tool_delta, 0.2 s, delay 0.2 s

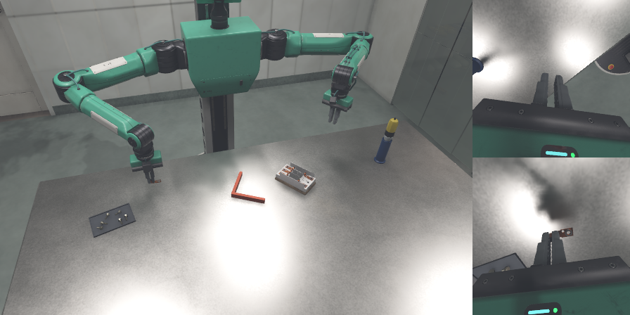R -337 888 904, -1 100 -1, 96 1 28, 4. L 409 790 1162, 0 100 0, -77 0 64, 11. Base. Camera 943, 0 65 76, 100 1 0

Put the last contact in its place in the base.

R476600493500500519501 L500500500 B500500500
